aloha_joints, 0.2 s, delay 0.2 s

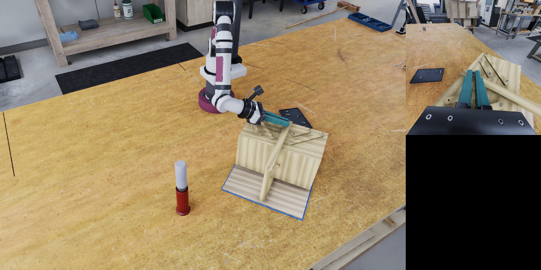R joints 30 38 111 51 85 9, 430 8 187, 43 82 -38, 88 -47 -2, 6. Camera 1007 -669 880, -64 38 -67, 50 86 1
[0.530, 0.668, 1.945, 0.894, 1.488, 0.150, 0.08]

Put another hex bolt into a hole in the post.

[0.530, 0.678, 1.944, 0.898, 1.485, 0.143, 0.00]
